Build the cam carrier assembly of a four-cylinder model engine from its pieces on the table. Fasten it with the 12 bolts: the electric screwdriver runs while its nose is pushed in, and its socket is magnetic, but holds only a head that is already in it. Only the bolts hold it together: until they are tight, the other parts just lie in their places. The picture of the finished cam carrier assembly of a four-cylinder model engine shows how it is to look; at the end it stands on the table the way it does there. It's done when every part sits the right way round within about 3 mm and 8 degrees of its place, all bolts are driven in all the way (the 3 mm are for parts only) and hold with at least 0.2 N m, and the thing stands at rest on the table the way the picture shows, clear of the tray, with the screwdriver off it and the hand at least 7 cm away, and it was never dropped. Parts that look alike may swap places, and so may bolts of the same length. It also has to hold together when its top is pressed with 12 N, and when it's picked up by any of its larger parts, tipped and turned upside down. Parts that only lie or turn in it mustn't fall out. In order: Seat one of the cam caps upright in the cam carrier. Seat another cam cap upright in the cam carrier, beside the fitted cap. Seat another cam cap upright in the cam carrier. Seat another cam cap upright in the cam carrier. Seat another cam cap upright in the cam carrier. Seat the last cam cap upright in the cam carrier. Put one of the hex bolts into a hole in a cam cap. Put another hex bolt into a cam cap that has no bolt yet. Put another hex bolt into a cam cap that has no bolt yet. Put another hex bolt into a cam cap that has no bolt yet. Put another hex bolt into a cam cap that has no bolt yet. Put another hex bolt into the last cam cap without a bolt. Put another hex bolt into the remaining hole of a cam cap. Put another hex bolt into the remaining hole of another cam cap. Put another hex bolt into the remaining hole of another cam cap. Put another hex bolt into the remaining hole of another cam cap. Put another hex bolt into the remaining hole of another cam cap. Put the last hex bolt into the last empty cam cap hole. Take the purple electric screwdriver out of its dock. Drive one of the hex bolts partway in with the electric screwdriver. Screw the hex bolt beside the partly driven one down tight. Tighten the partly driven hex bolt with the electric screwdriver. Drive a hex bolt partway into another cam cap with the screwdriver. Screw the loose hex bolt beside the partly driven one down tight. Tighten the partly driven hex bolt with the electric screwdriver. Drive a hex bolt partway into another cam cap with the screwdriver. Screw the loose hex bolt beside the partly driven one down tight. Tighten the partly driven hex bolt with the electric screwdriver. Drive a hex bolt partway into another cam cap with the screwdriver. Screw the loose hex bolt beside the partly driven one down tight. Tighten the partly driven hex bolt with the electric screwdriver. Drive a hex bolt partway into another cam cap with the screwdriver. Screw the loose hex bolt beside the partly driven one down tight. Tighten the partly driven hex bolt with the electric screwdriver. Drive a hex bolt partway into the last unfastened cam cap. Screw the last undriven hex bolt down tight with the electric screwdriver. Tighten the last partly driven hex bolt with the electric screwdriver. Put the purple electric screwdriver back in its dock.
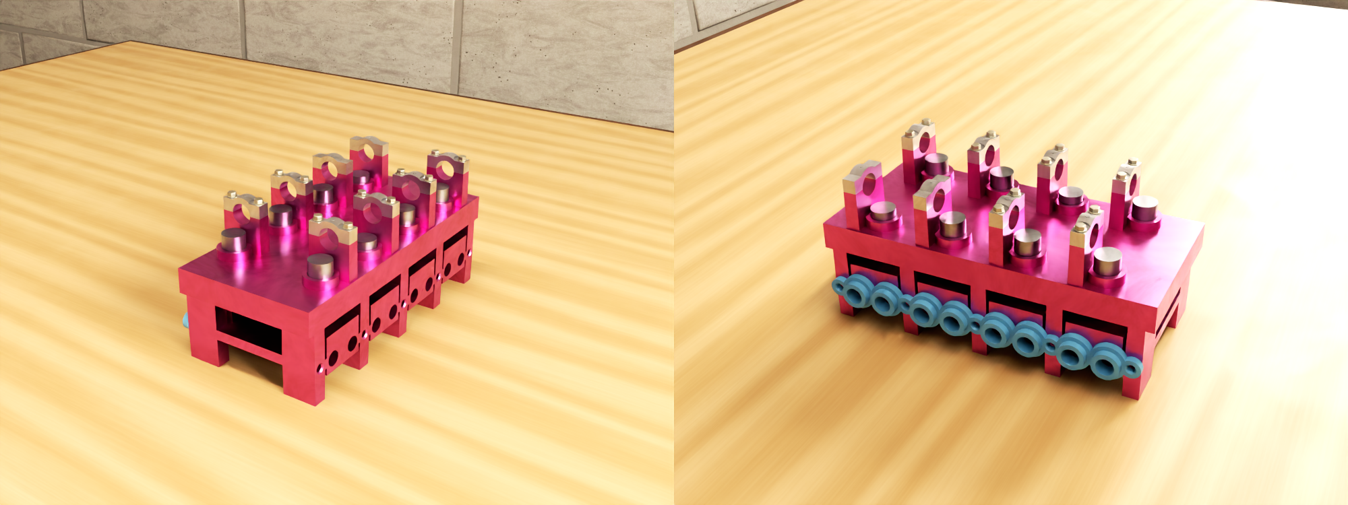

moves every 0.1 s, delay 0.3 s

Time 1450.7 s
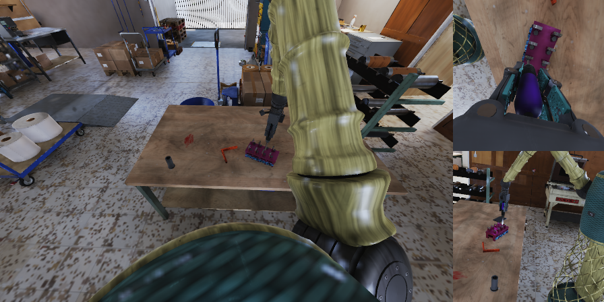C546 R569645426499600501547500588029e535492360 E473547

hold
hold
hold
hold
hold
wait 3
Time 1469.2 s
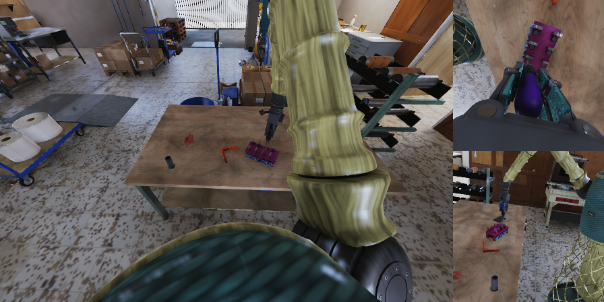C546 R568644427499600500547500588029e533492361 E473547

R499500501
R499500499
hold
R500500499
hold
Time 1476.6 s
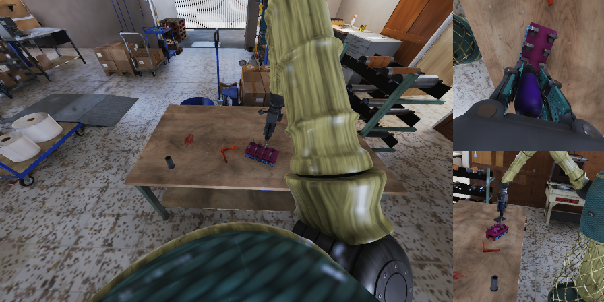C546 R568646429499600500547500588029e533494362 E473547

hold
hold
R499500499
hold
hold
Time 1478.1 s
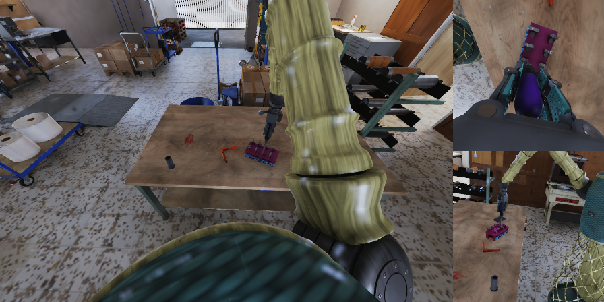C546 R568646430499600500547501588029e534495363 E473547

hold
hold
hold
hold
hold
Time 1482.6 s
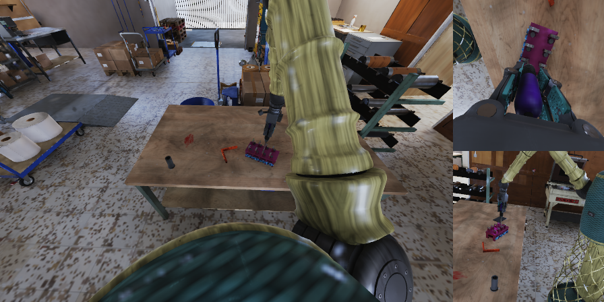C546 R568646429499600501543500590029e534494363 E473547

R500501500500493500500
R500501499500493500500
R500501499500492500500
R500501500500492500500
R500501500499493500500
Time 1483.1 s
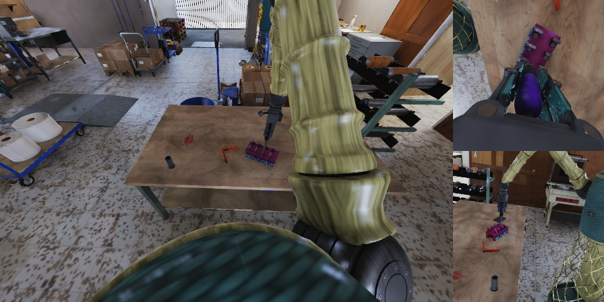C546 R568647429499600501530500596029e538493362 E473547

R500501500499495500500
hold
hold
R499501499
hold
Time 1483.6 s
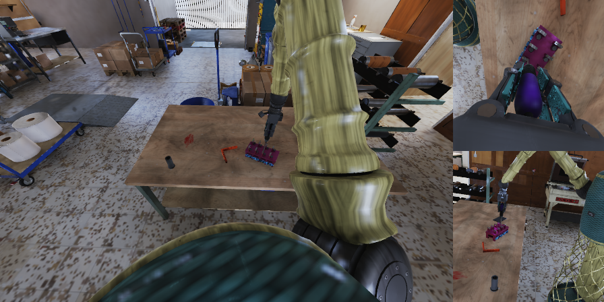C546 R568647429498600500521500598029e540493362 E473547

hold
R500501499500500500500
hold
hold
hold
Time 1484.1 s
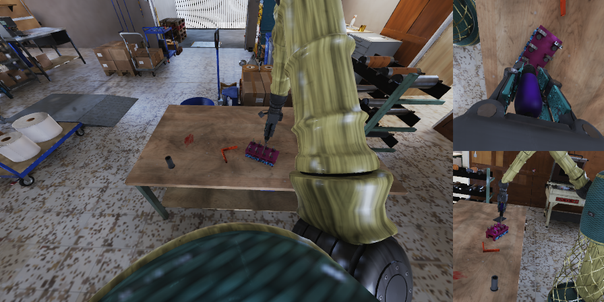C546 R568647429499600500521500598029e540493362 E473547

hold
hold
hold
hold
hold
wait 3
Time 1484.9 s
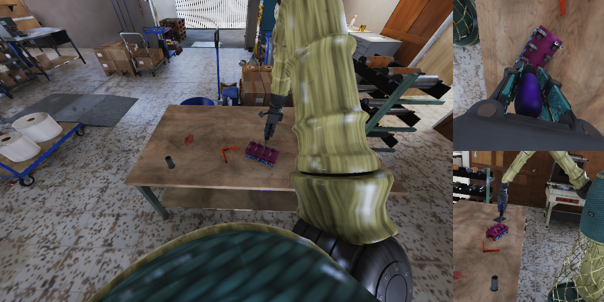C546 R568647429498600500521500598029e540493362 E473547

hold
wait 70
R499501500500503500500
R499501500500507500500
R499501500500510500500
R500501499500511499500
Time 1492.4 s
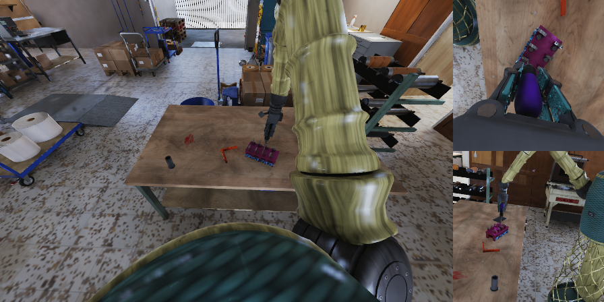C546 R568647429498600500521500598029e540493362 E473547

R500501499500511499500
R499499500500511500500
R499499499500511500500
R500499499500511500500
R500499500500510500500
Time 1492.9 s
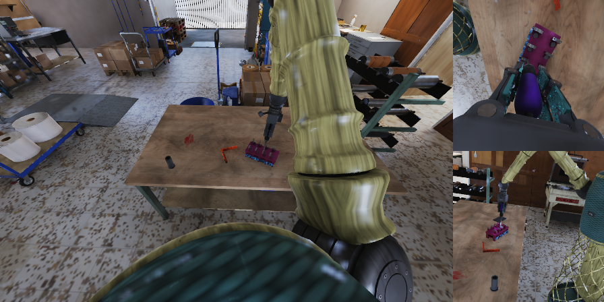C546 R567647429499600500539500592029e535494363 E473547

R500499500500510500500
R500499500500511500500
R499499499500511500500
R499499499500510500500
R500499499500510500500
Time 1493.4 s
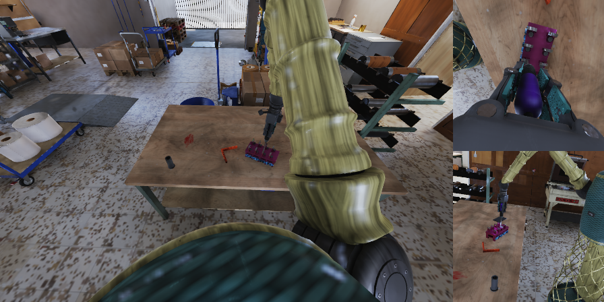C546 R568647429499600500556500583029e531496363 E473547

R500499499500508500500
hold
hold
hold
hold
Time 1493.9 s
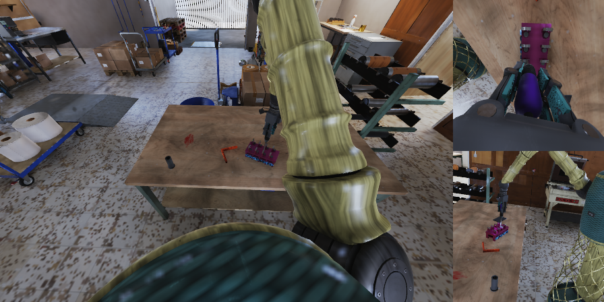C546 R568647429499600501569500572029e528496363 E473547

hold
hold
hold
hold
hold
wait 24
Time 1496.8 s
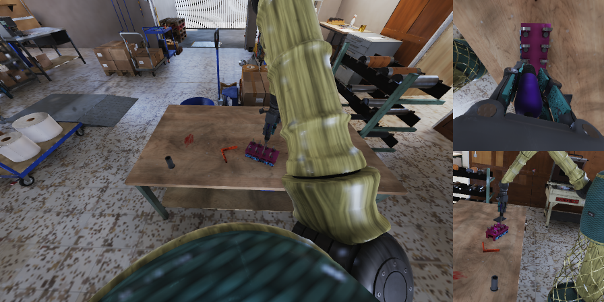C546 R568647429499600501569500572029e528496363 E473547

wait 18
R499501500
R499502500
R500503500
R500503499
R500503499
hold
R500503500
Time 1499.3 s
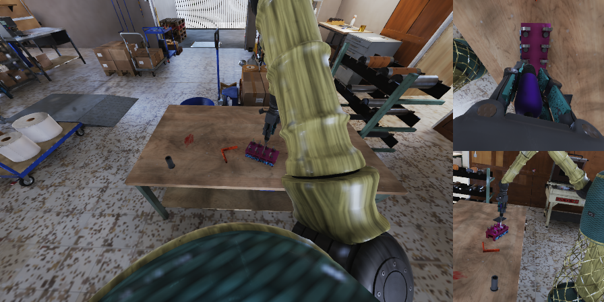C546 R568647429499600501569500572029e528497364 E473547

hold
R500504500
hold
hold
hold
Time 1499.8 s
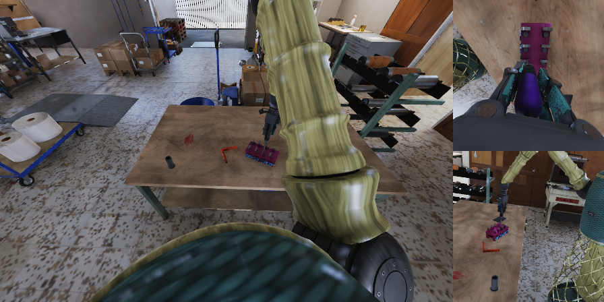C546 R568648430499600501569501572029e528497364 E473547

R499504499
hold
hold
R500503500
hold
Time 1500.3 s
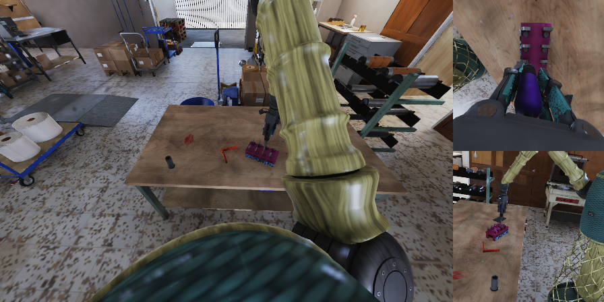C546 R568648429499600501569500572029e528497364 E473547

hold
hold
hold
hold
hold
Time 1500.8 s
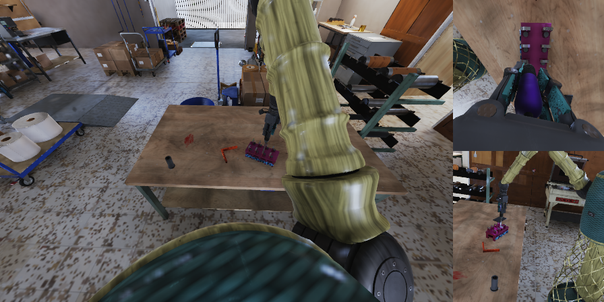C546 R568648430499600501569500572029e528498364 E473547

hold
hold
hold
hold
hold
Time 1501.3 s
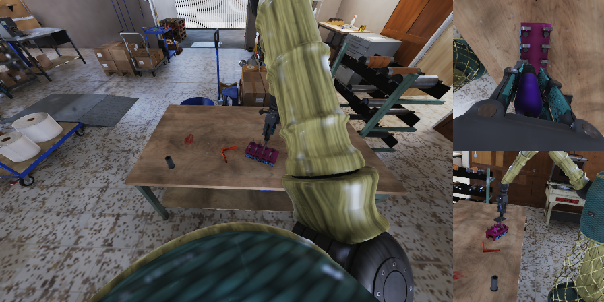C546 R568648430499600501569500572029e528498364 E473547

hold
hold
hold
hold
hold
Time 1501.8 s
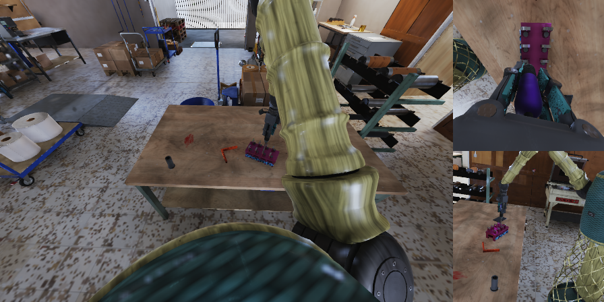C546 R568648430499600501569500572029e528498364 E473547

hold
hold
hold
hold
hold
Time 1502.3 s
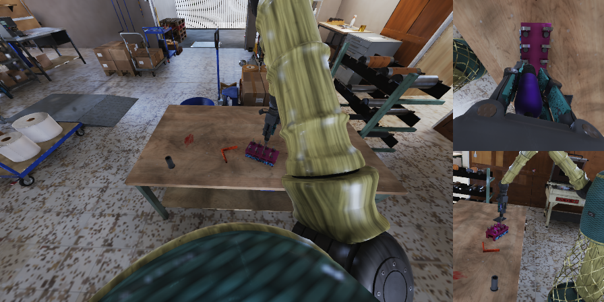C546 R568648430499600501569500572029e528498364 E473547

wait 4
R500500499
R500498499
R500495498500499500500
R500492497500496500500
R500489496500491500500
R499489494500488500500
R499492494500487500500
R499495495500487500500
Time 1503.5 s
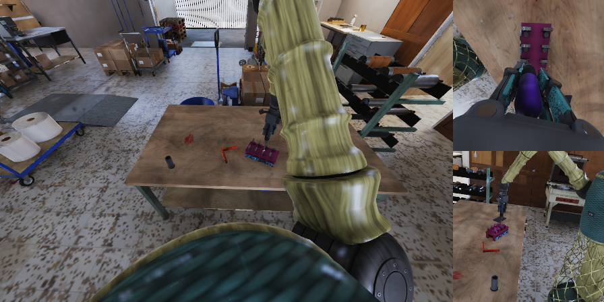C547 R568646428499600501566500575029e529495362 E473547

R500497496500489500500
R500498497500493500500
hold
R499498499
hold
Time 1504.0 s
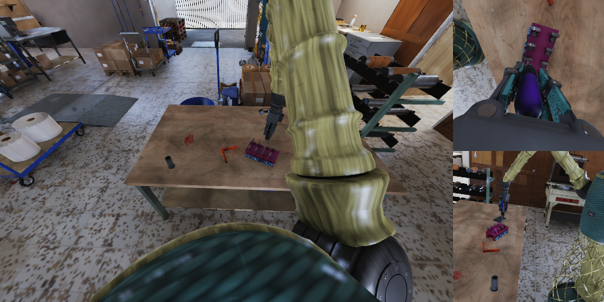C546 R568644426498600500547500588029e534491360 E473547

hold
hold
hold
hold
hold
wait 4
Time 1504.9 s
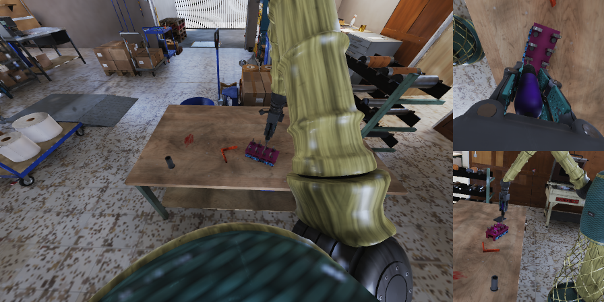C546 R568644426498600500547500588029e534491360 E473547

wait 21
R499499499
R496500496
R494501494
R494501495
R496502496
R498502498
R500501499
R500500500
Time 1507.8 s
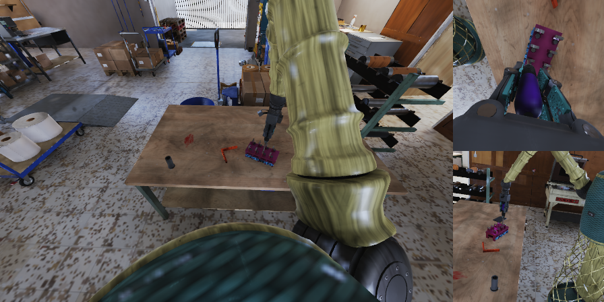C546 R566645424499600501547500588029e533491360 E473547

R499500499
R499500499
hold
R500500499
hold
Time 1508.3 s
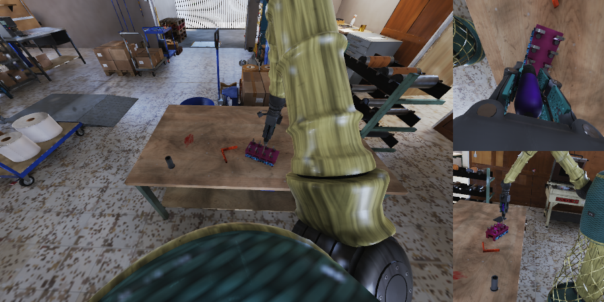C546 R565646424498600501547500588029e533492360 E473547

hold
R499500500
hold
R500500500500500500500
hold
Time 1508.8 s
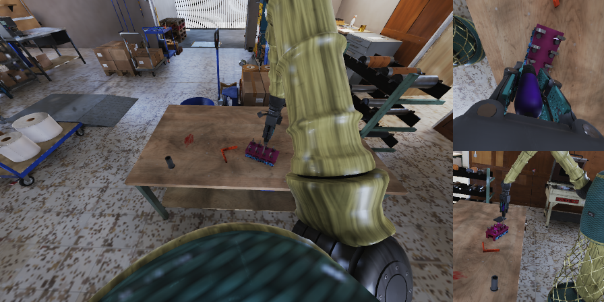C546 R565647424499600500547501588029e533492361 E473547

hold
hold
hold
hold
hold
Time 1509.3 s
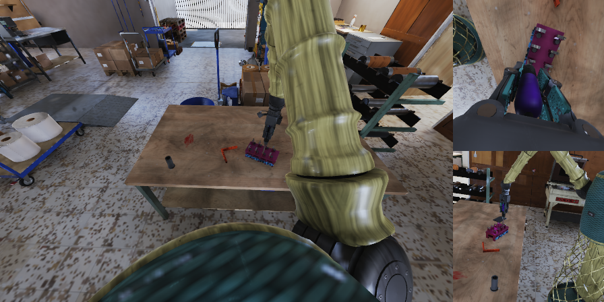C546 R566647424499600500547501588029e532492361 E473547

hold
R499499499500500499500
hold
hold
R500499500
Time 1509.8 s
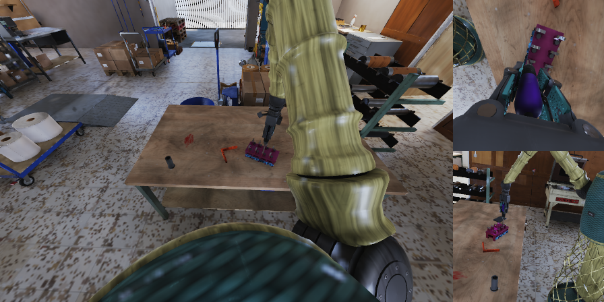C546 R565647424498600500547501588029e533492361 E473547

R499499500
hold
hold
R499499500
R499500500
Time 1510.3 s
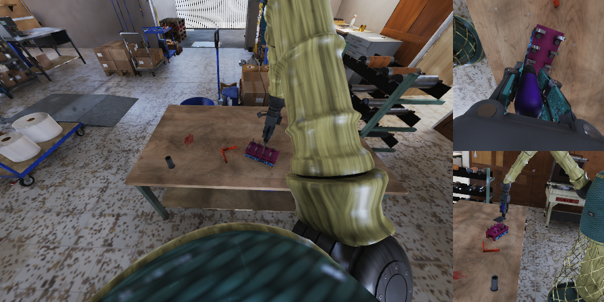C546 R565647424499600500547501588029e532492361 E473547

hold
hold
R499500499
hold
hold
hold
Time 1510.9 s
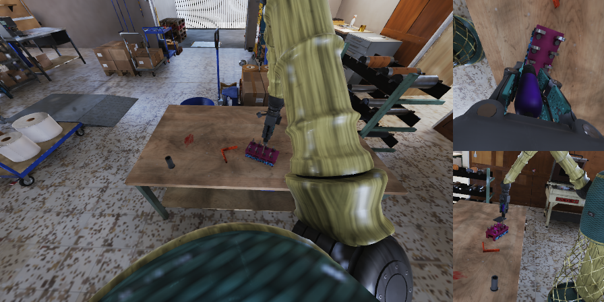C546 R565647425499600500547501588029e532493361 E473547

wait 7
R500502500
R500503500
hold
hold
R500503499
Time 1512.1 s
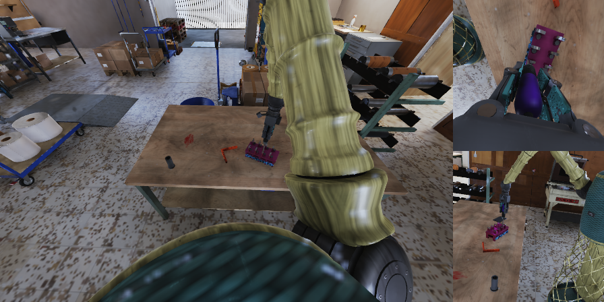C546 R565647425499600500547500588029e532493361 E473547

hold
hold
R500503500
hold
hold
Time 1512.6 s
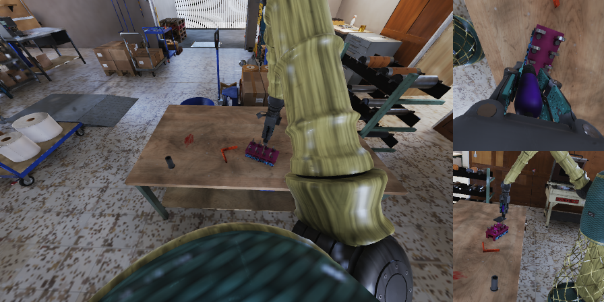C546 R565648424499600501547500588029e532493361 E473547

hold
R500503500
hold
hold
R500503500
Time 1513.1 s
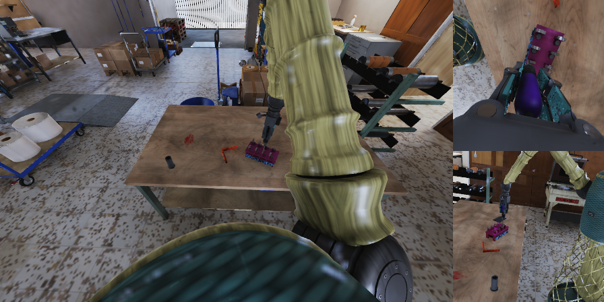C546 R565648425499600500547500588029e532493362 E473547

hold
hold
Re496503502
hold
hold
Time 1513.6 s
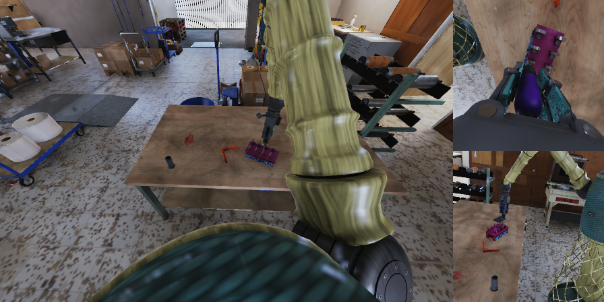C546 R565648425499600500547500588029e532493362 E473547

hold
hold
hold
hold
hold
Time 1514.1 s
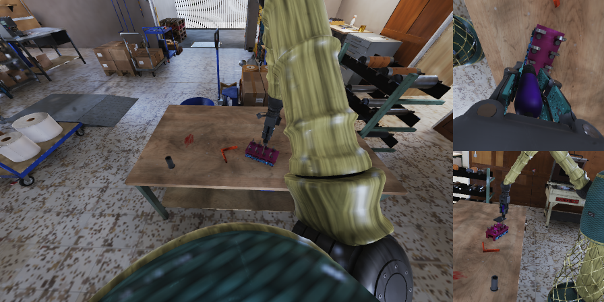C546 R565648425499600500547500588029e531494362 E473547

R499503499
R499504499
hold
R500503500
R500504500
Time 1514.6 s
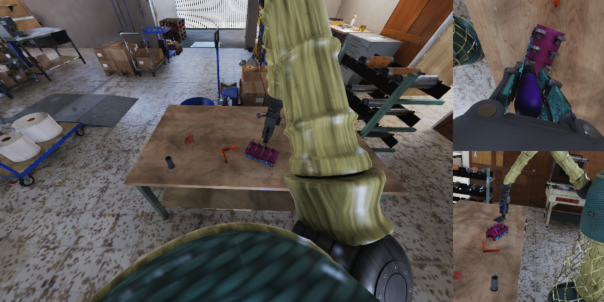C546 R565649424499600501547500588029e531494362 E473547

hold
hold
R500504500
hold
R500504500
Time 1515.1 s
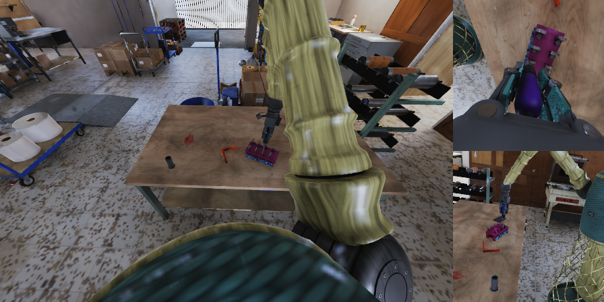C546 R565649425499600500547500588029e531494362 E473547

hold
hold
R499505500
hold
hold
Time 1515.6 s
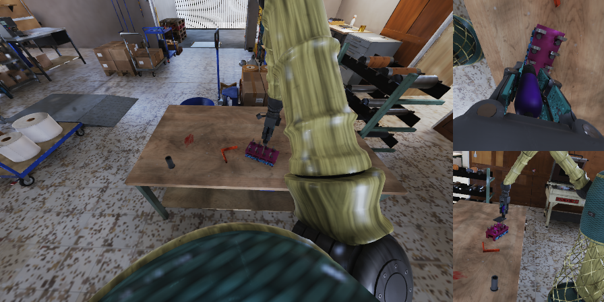C546 R565649425499600500547500588029e531494362 E473547

R500504500
hold
hold
R500505500
hold
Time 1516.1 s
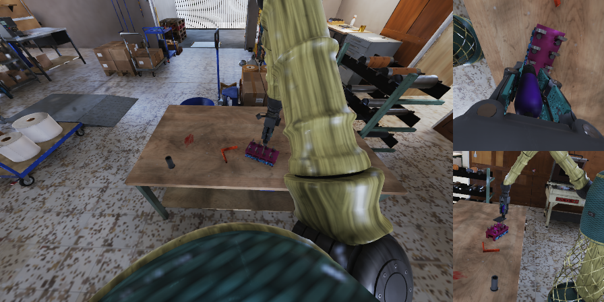C546 R565649425499600500547500588029e531495362 E473547

hold
hold
hold
hold
hold
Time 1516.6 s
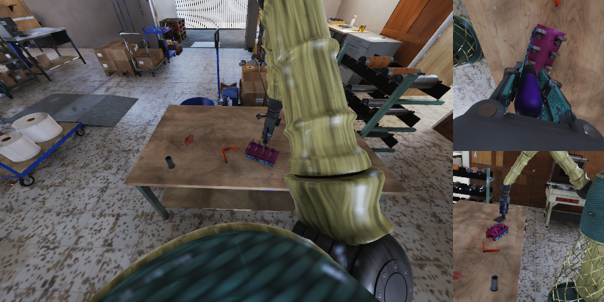C546 R565650425499600500547500588029e531495363 E473547

hold
hold
R500505499
hold
hold
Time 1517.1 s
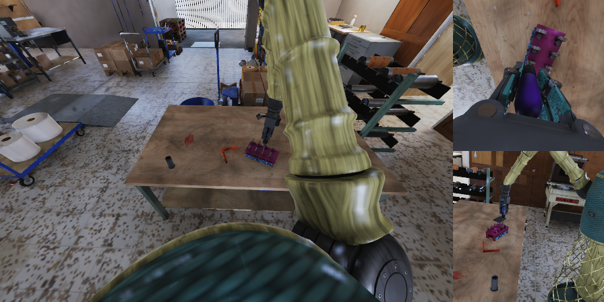C546 R565650425499600500547500588029e531495363 E473547

hold
hold
hold
hold
hold
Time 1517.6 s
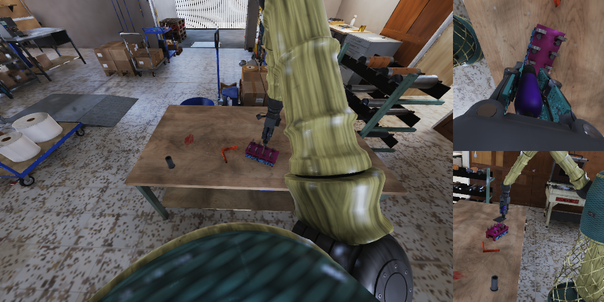C546 R565650425499600501547500588029e532495363 E473547

hold
Re494506503
hold
R499505500
hold
hold
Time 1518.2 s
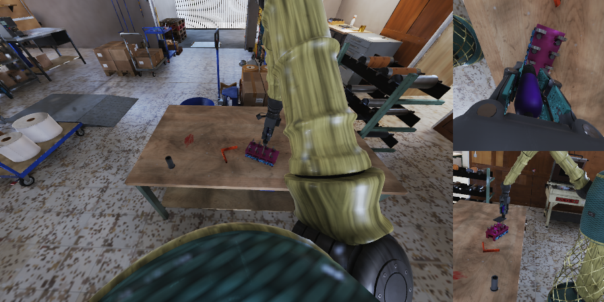C546 R565650425499600501547500588029e530495363 E473547

hold
hold
hold
hold
hold
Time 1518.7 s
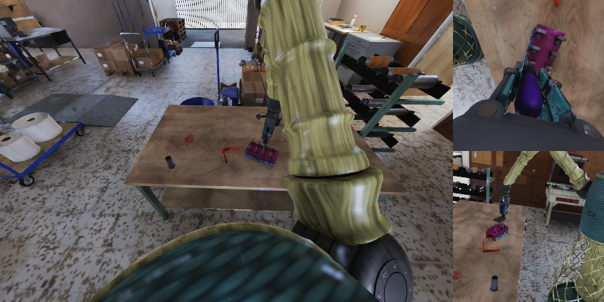C546 R565650425499600500547500588029e530495363 E473547

hold
hold
hold
hold
hold
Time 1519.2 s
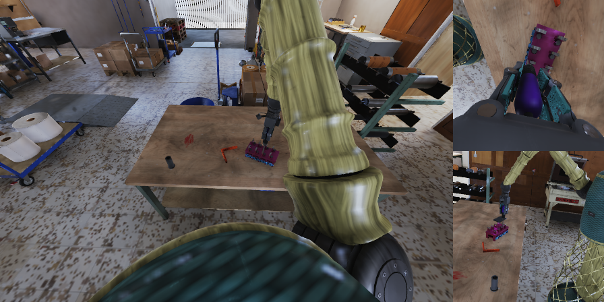C546 R565650425499600500547500588029e530495363 E473547

hold
hold
hold
R500504500
R500502500
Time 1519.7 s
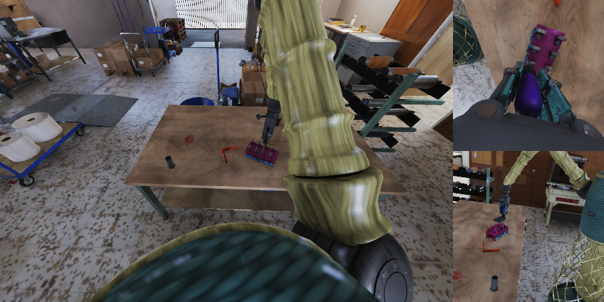C546 R565650425499600500547500588029e530495363 E473547

R500499500
R500493499
R501490501
R503488505
R504489509
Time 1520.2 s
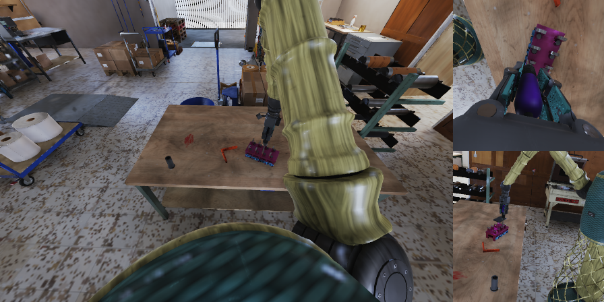C546 R565649424499600500547500588029e529494362 E473547

R505494511
R505499510
R504502506
R501502502
R499501499
